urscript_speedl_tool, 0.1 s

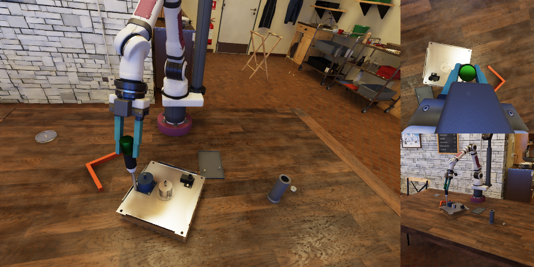R -147 346 337, -6 93 -35, -98 0 18, 34. Camera 1329, 7 62 78, 99 -11 0

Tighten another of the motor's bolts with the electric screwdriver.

speedl(in_tool([0.006, -0.002, -0.001, 0.00, 0.00, 0.00]), a=5)
rq_move(253)
